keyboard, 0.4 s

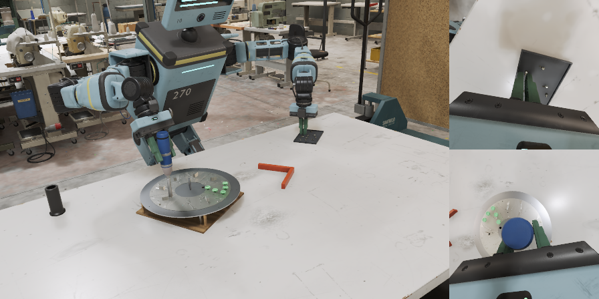R -196 456 1049, 34 86 -38, -74 0 -67, 34. L 307 630 1635, 0 100 0, 92 0 -40, 5. Base. Camera 645, -2 39 92, 100 6 0

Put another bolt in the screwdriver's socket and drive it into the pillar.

R> d1 f4 x34 L> w1 z2
